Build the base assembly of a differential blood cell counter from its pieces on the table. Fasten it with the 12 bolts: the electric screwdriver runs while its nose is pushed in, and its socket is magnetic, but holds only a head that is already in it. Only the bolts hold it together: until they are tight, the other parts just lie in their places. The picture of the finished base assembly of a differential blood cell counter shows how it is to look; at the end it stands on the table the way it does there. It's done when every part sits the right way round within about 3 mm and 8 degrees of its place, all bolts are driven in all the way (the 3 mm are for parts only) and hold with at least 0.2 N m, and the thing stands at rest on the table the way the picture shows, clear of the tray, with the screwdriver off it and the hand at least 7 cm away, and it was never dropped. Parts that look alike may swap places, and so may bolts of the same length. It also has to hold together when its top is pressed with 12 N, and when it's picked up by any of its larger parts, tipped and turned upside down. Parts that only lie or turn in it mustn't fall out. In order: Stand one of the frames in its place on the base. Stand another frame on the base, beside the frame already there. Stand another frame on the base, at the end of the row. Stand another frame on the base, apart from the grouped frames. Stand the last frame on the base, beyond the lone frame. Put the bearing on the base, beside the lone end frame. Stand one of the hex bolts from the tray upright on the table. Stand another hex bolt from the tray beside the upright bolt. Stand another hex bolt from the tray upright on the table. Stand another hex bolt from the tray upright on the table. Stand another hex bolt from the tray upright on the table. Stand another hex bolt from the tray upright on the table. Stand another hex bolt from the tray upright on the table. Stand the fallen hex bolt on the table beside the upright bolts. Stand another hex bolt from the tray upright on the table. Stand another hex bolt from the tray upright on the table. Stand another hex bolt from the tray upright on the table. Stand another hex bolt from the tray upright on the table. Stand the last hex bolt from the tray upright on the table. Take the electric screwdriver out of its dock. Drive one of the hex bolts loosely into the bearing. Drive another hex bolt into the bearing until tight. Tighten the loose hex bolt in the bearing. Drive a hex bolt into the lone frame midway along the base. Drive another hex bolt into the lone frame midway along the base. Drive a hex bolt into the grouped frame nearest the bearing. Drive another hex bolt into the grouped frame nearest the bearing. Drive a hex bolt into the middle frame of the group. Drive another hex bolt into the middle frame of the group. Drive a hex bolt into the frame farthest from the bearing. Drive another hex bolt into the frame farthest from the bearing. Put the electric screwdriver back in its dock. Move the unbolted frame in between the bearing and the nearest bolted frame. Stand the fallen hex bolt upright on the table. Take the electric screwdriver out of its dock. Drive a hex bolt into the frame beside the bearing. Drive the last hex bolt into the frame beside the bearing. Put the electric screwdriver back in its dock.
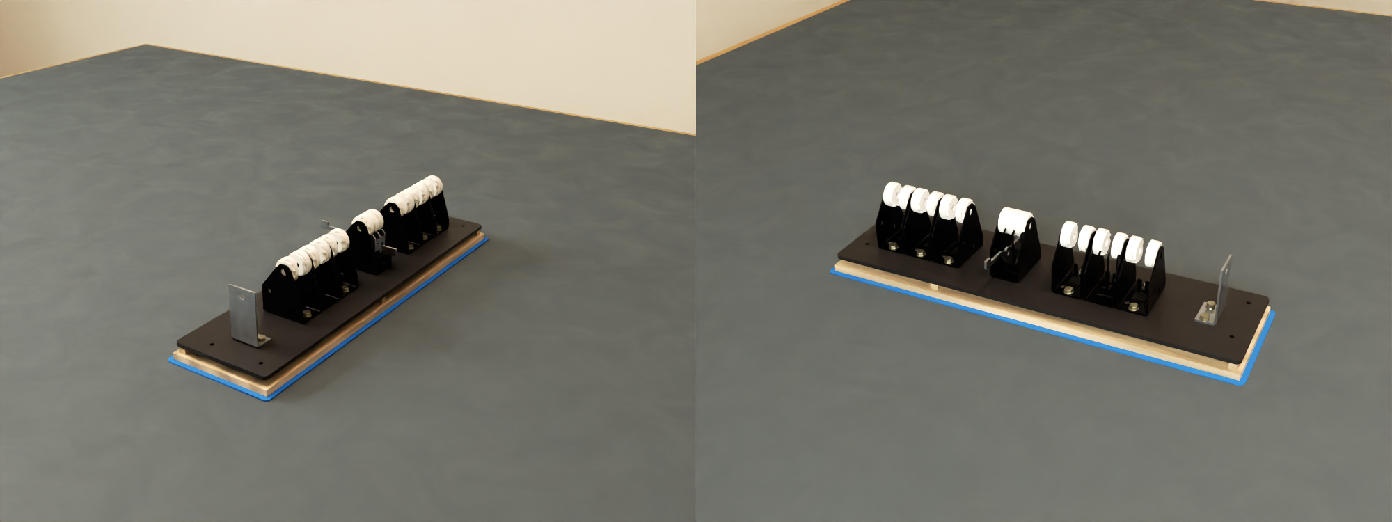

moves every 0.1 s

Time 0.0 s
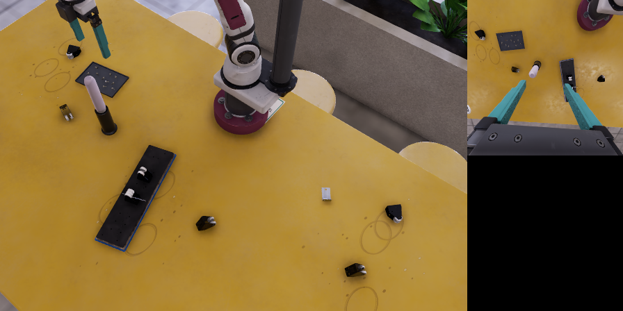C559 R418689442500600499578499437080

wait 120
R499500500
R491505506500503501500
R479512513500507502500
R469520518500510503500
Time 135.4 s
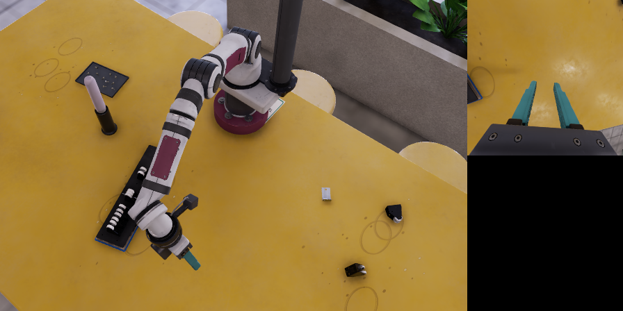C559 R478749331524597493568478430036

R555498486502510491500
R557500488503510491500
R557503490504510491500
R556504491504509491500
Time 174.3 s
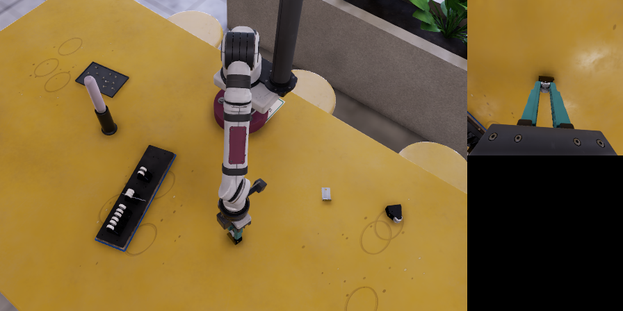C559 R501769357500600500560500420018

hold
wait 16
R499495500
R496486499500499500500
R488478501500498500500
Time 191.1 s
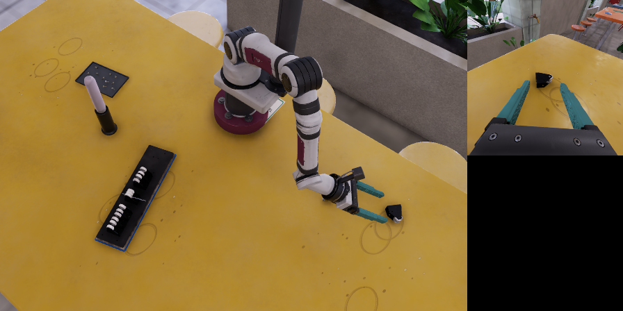C559 R601767373586550490490497401064

R510505504
hold
hold
hold
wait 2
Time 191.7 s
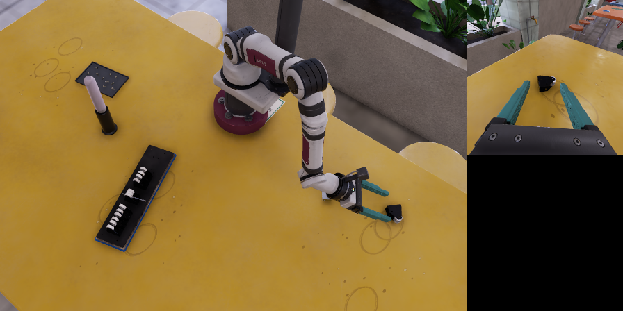C559 R604768374586550490488500401064

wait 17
R501500500
R505504498
R509509496
R512512495
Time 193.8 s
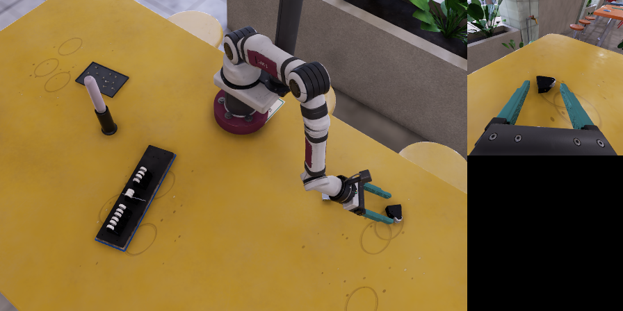C559 R606770373586550490488500401064

R513511495
R513509497
R513507499
R510505499
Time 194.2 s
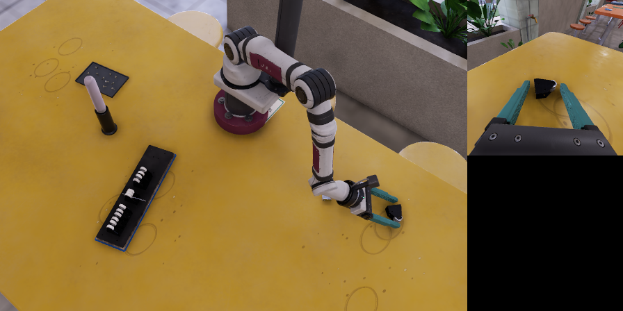C559 R612774372586550490489500401064

R506503499
R503501500
hold
hold
R500500500500500500460
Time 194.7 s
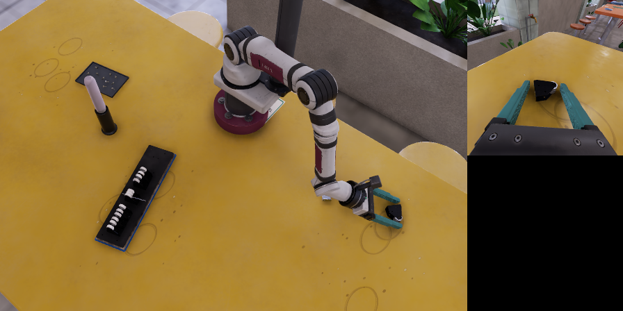C559 R613775372586550490488500401064

R500500500500500500460
R500500500500500500460
R500500500500500500460
R500500499500500500490
R500500499500500500490
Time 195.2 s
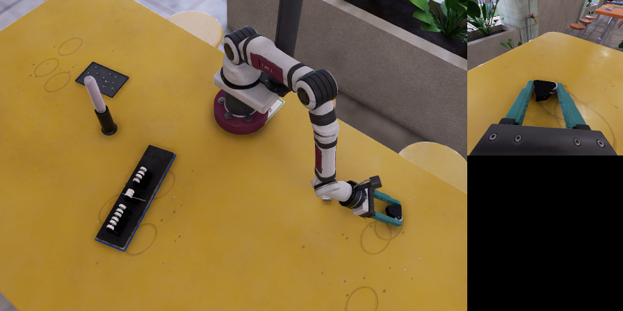C559 R613775372586550490488500401048

R500500500500500500490
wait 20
R500499500
R499494499
R498486497499499500500
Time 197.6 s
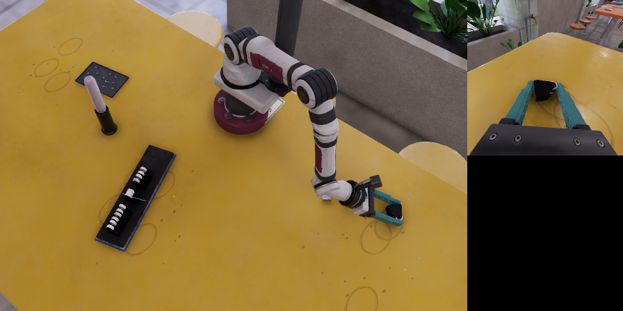C559 R613773372586550490488500401048

R491483494498496499500
R481484491497493497500
R467488489497490496500
R456492488497488497500
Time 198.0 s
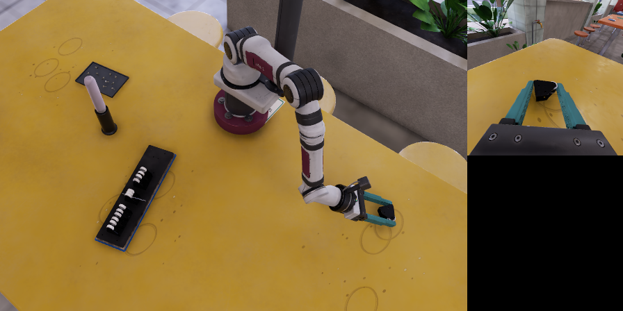C559 R603767368589546497499496400048

R450495490497488498500
R448498492497488499500
R449500496498488499500
R450502500499489500500
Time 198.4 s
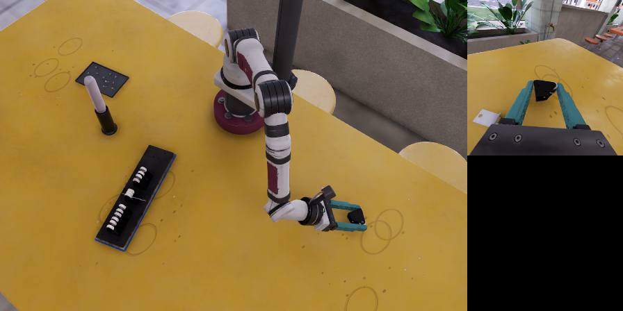C559 R582766365589545510515492401048

R450503504500490501500
R450503506501490502500
R450503508502490503500
R451503510502491503500
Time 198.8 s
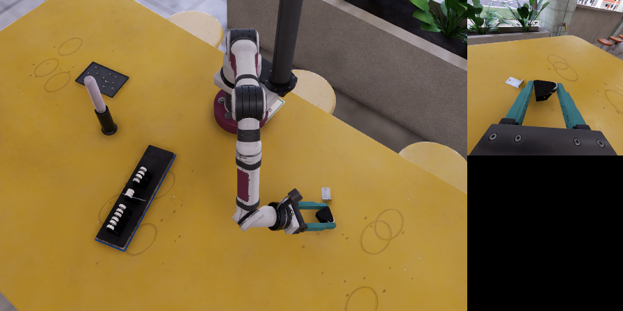C559 R561767368586547521527494404048

R451503512503492503500
R451503513503492503500
R455506514503493503500
R461509513503494503500
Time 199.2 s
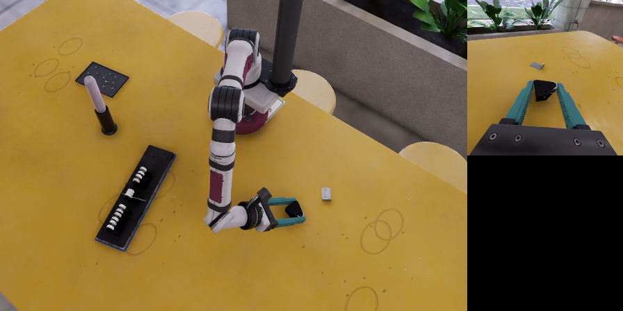C559 R542769373582549530536498407048

R474513509502496503500
R487515505
R496512501
R499507500
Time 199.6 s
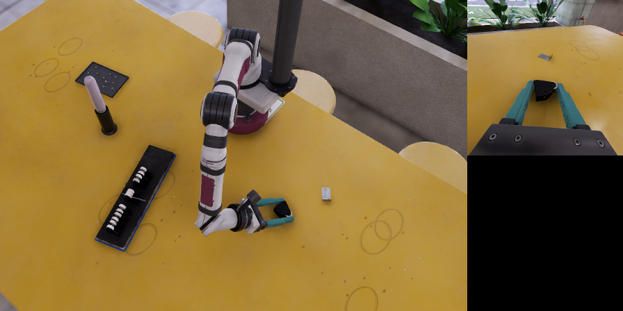C559 R537774375580550533539500408048

hold
hold
R500500500
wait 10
R500500500500500500515
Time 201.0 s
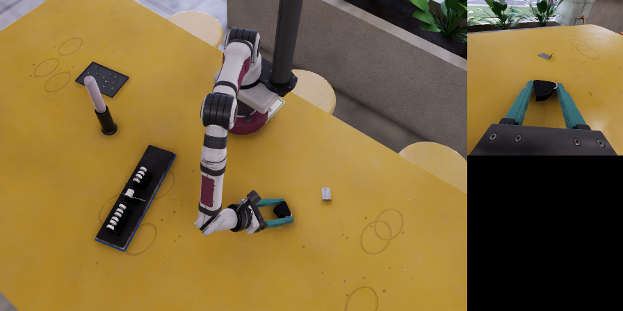C559 R537774375580550533538500408048

hold
hold
hold
R499499500
R496494498
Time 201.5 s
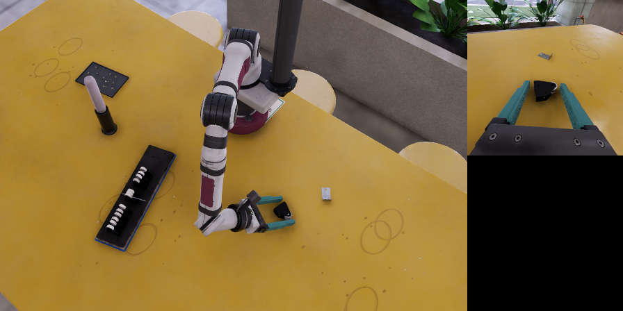C559 R537774375580550533538500408063

R491487497501499500500
R490480497504499503500
R492474500508498506500
R498470506513498512500
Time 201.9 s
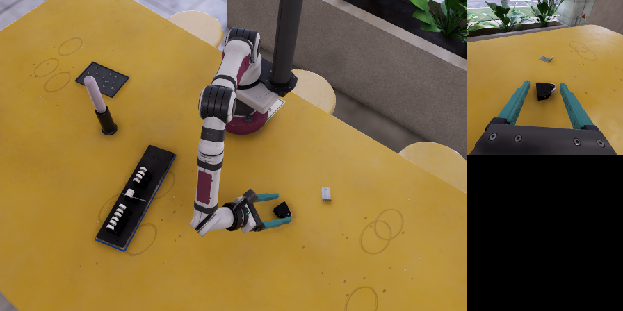C559 R534767374577552537539506408063

R503469511517497518500
R505471513518497522500
R504474511518498524489
R502478509516500525500
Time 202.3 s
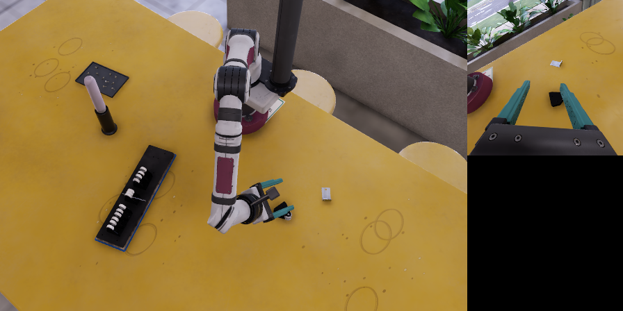C559 R535755378559562552535539415063

R501482508514500526500
R500486506512501527500
R500490504510502528489
R500494501507503528500
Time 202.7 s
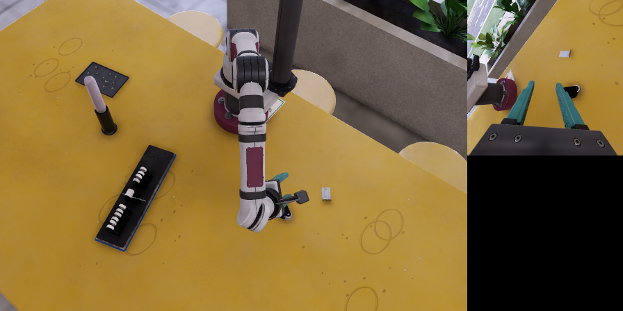C559 R535749381534570563513563423041

R500497499504504529489
R500502497501505529500
R501506495498506529500
R501511492496506529500
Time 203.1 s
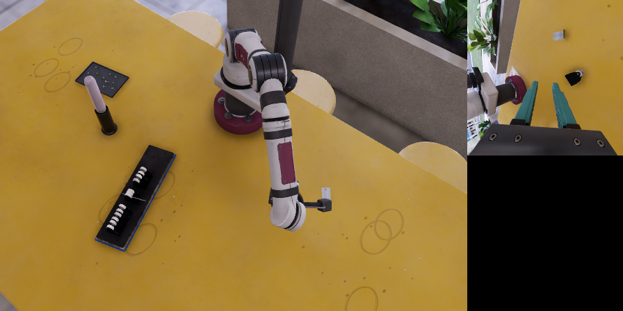C559 R535749380508577563481563425030

R502514490494507528500
R503518489491508527500
R505520487488508526500
R506522485486508525500
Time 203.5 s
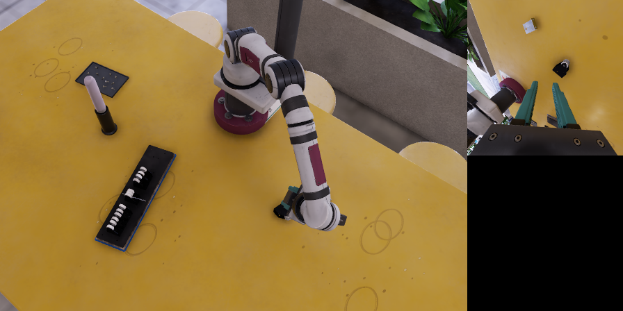C559 R536756376482582555452542423030

R507523483484509523500
R508525484483509520500
R507526487484507517500
R504521493488505511500
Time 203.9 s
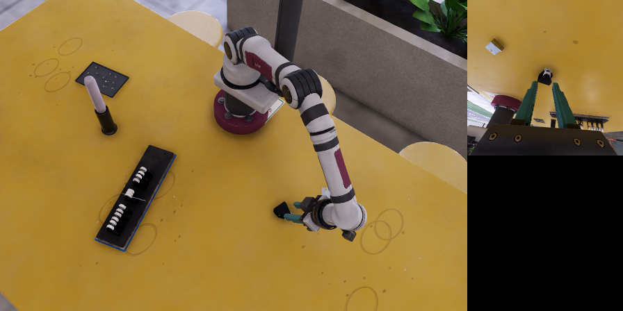C559 R539766370462583540435507424030

R501513498493503505500
R500506501
hold
hold
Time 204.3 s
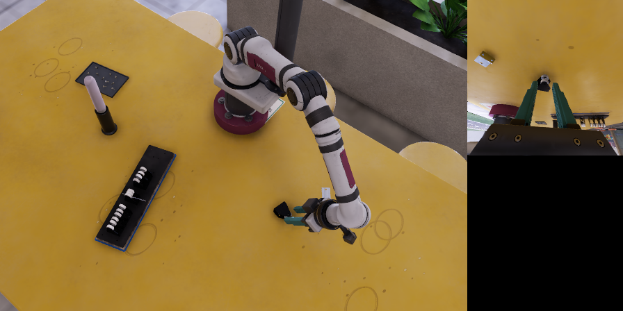C559 R539769369460584536433500426030

hold
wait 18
R500501500
R500507501
R499512501
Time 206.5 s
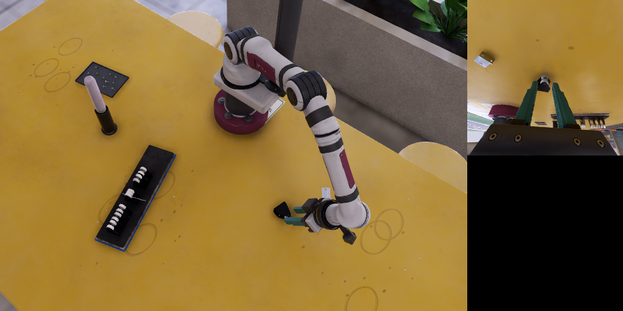C559 R539770369460584536433500426030

R498512503
R496510503
R496509503
R496508503
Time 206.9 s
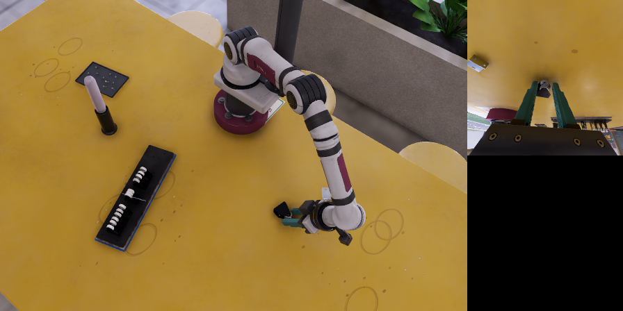C559 R538775370460584536433500426030

hold
R499501500
R500500500500500500470
hold
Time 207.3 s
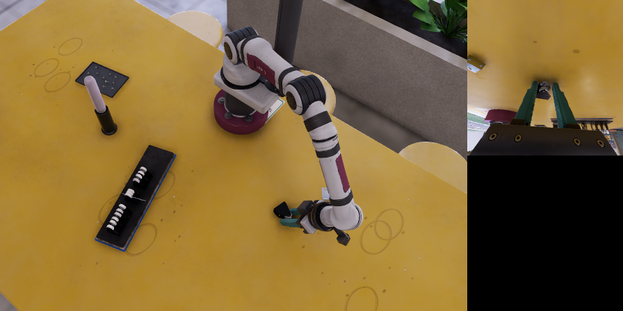C559 R537776371460584536433500426030

hold
hold
hold
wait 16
R500498500
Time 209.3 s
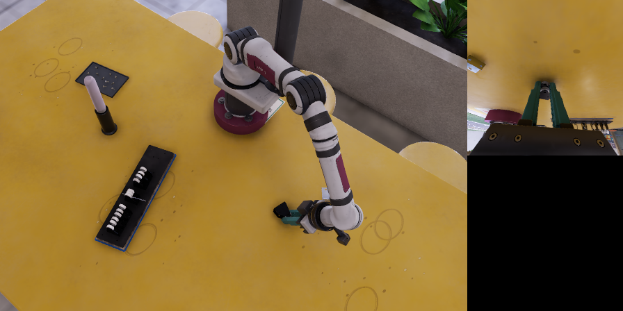C559 R537776371460584536433500426018

R498492500501499500500
R493485500503497499500
R480484499507493496500
R467486499512489493500
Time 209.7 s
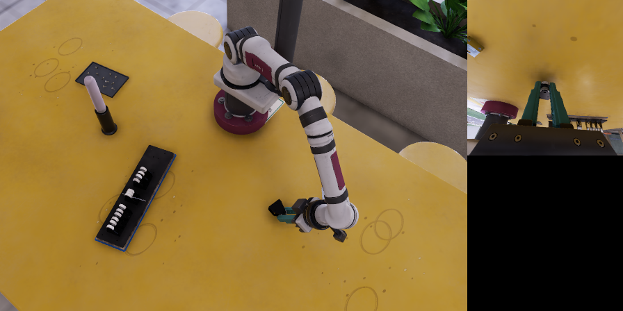C559 R532771371461583539439508421018

R456487499516486490500
R450487500518484489500
R448488501518484487500
R449489504518484485500
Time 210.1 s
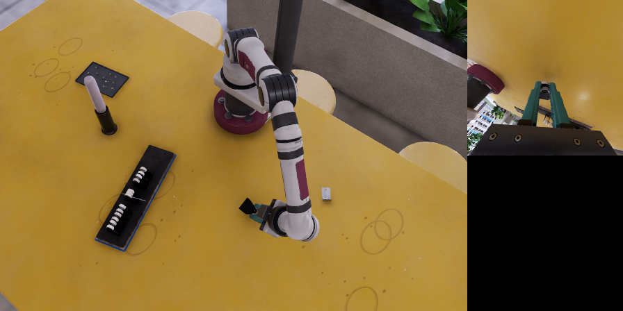C559 R512766371466579551460537416018

R451489508517484484500
R453487512517485483500
R455485514516486482500
R456485516515487481500
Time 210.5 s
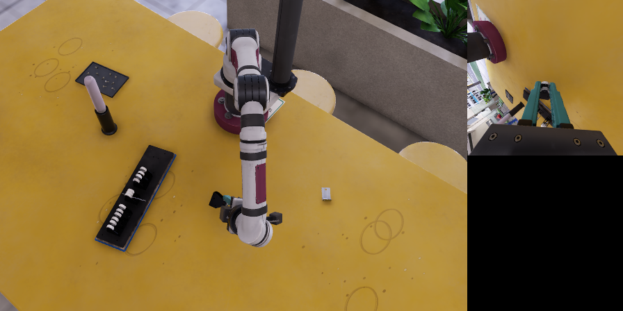C559 R493760375475575562490561422018

R456484518514487479500
R456483520513487478500
R459482522511488477500
R462482524510488477500
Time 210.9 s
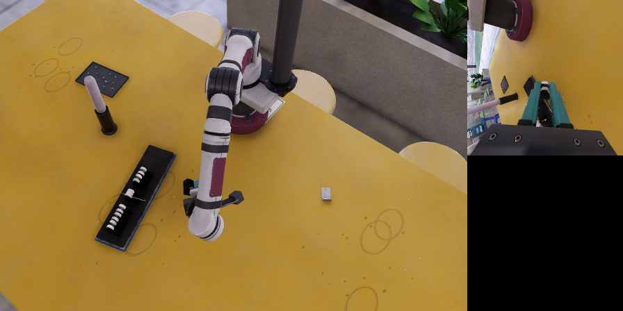C559 R476753384488571570525570433018

R466483525510489476500
R467485525509489475500
R467488526507490473500
R467490529505490472500
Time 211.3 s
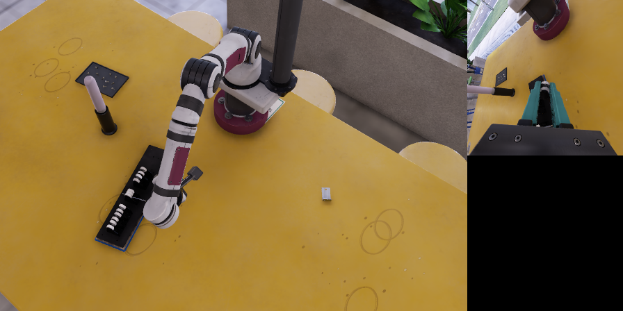C559 R462748394503565576558561446018

R470493531503490472500
R472496531502491472500
R474500532501492471500
R474504533499492471500
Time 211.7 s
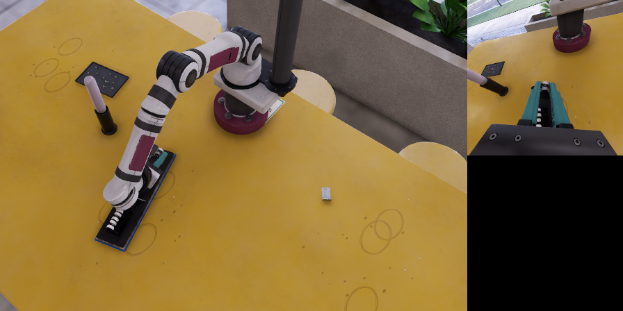C559 R451747407520560578583531454018

R476509534497493471500
R478514534495494472500
R482519533494494473500
R486523530493495476500
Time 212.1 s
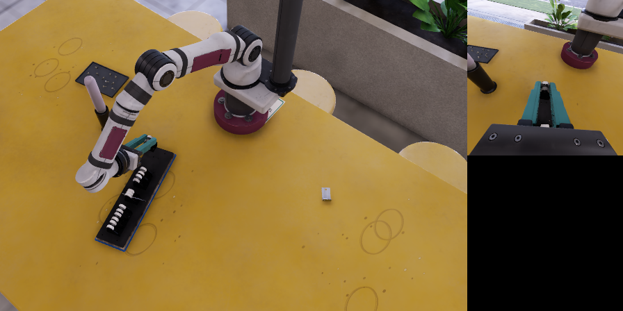C559 R443753420537554575592493461018

R491527522495496483500
R495528513497498490500
R498521505
R500513501
